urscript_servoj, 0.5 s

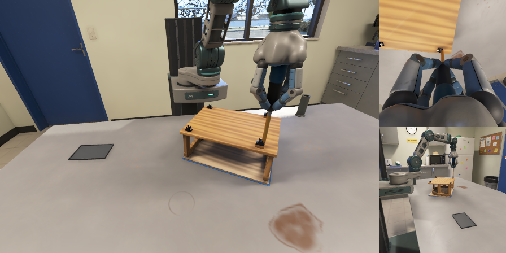R joints -24 17 25 77 -2 76 -8, 650 128 274, 5 1 -100, 96 29 5, 16, tips 0 -17 154, 17 0 155, 0 18 155, -17 0 155. Torso joints 582. Base. Camera 1024 -125 448, -86 10 -51, 14 99 -4
servoj([-0.4202, 0.2938, 0.4286, 1.3442, -0.0338, 1.3222, -0.1347])
rq_move(230)
set_thumb([0.000, -0.017, 0.154])
set_index([0.017, 0.000, 0.155])
set_middle([0.000, 0.018, 0.155])
set_ring([-0.017, 0.000, 0.155])
set_torso([0.582])
set_base([0.000, 0.000, 0.0000])

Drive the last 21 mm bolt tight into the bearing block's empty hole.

servoj([-0.4210, 0.2949, 0.4315, 1.3560, -0.0302, 1.3091, -0.1379])
rq_move(253)
set_thumb([0.001, 0.002, 0.143])
set_index([-0.012, 0.001, 0.135])
set_middle([0.003, -0.016, 0.128])
set_ring([0.013, 0.001, 0.134])
set_base([0.000, 0.000, 0.0001])
